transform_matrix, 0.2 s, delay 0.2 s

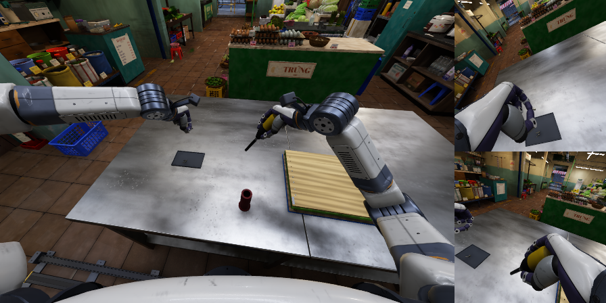R 532 -123 259, 11 47 -87, 99 0 12, 27, tips 15 24 124, 23 65 125, 5 66 125, -10 43 56, -22 42 51. L 596 148 211, 5 -18 -98, -100 -7 -4, 0, tips 18 -40 106, 19 -53 108, 7 -44 65, -10 -42 57, -21 -41 52. Base. Head 0 48. Camera 129 0 599, 67 0 -74, 0 -100 0
right matrix: -0.057 0.992 0.110 0.532 0.882 -0.002 0.472 -0.123 0.469 0.124 -0.875 0.259; gripper: 0.027; thumb: 0.015 0.024 0.124; index: 0.023 0.065 0.125; middle: 0.005 0.066 0.125; ring: -0.010 0.043 0.056; little: -0.022 0.042 0.051
left matrix: 0.059 -0.997 0.051 0.596 -0.982 -0.067 -0.178 0.148 0.181 -0.040 -0.983 0.211; gripper: 0.000; thumb: 0.018 -0.040 0.106; index: 0.019 -0.053 0.108; middle: 0.007 -0.044 0.065; ring: -0.010 -0.042 0.057; little: -0.021 -0.041 0.052
base: 0.000 0.000 0.000
head: 0.001 0.837

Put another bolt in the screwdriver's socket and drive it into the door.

right matrix: -0.017 0.988 0.153 0.537 0.834 -0.071 0.547 -0.087 0.551 0.137 -0.823 0.276; gripper: 0.012; thumb: 0.016 0.053 0.114; index: 0.022 0.053 0.121; middle: 0.006 0.053 0.120; ring: -0.010 0.044 0.056; little: -0.021 0.041 0.052
left matrix: -0.102 -0.995 -0.002 0.594 -0.945 0.097 -0.313 0.140 0.312 -0.030 -0.950 0.225; thumb: 0.018 -0.043 0.104; index: 0.020 -0.050 0.106; ring: -0.011 -0.042 0.057
